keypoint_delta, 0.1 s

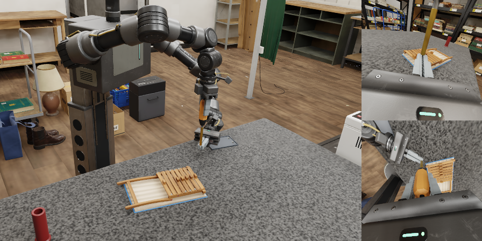R 121 556 1225, -3 100 -2, 36 0 -93, 31. L 124 727 1232, -35 0 -94, -94 1 35, 3. Base. Camera 829, 2 44 90, 100 -5 0

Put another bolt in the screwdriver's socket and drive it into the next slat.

R499498500512499470489499529 L499500500496497502505497498 B500500500
